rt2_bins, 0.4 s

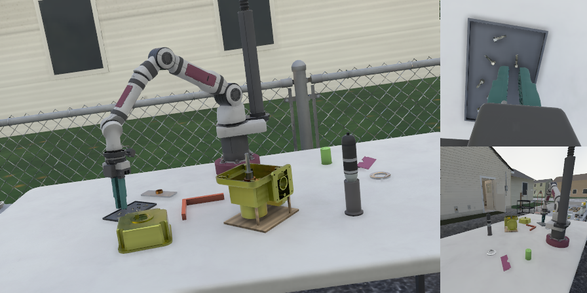R 306 -384 792, 8 -5 -100, -51 -86 0, 12. Camera 1689 -28 1258, -97 -2 -23, 2 99 -14

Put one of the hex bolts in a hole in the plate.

0 128 127 125 128 126 135 218
